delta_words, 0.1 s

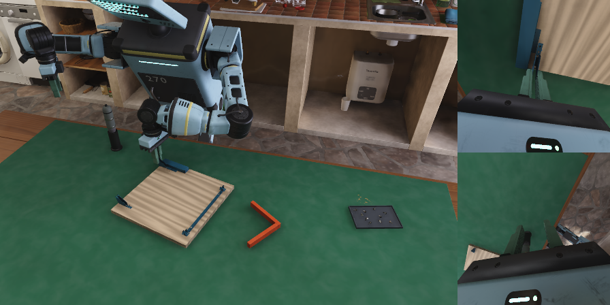R -667 638 1243, 0 100 0, -24 0 97, 41. L -280 839 1067, 0 100 -1, -49 -1 -87, 8. Base. Camera 889, -1 60 80, 100 1 0

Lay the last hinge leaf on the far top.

R right 0 L left 2 down 5 near 2 tipaway 1 cw 1 close 8
